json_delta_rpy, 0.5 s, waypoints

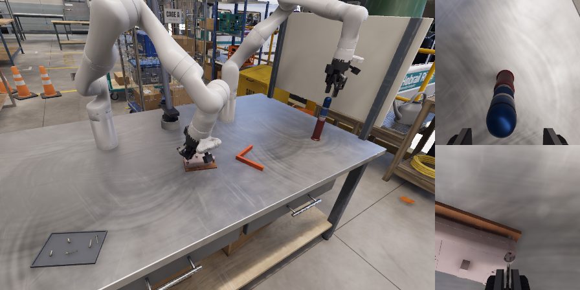R 414 -81 83, -47 -2 -88, 12 -99 -4, 6. L 472 634 264, 0 0 -100, 87 -50 0, 63. Camera 1053 -381 554, -71 47 -52, 52 85 6

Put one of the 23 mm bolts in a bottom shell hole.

{"right": {"position": {"x": 1.1, "y": -1.8, "z": -9.4}, "grip": 0.00}, "left": {"position": {"x": 0.2, "y": -0.3, "z": 0.3}, "rotation": {"roll": 0.3, "pitch": 0.3, "yaw": -0.7}}}
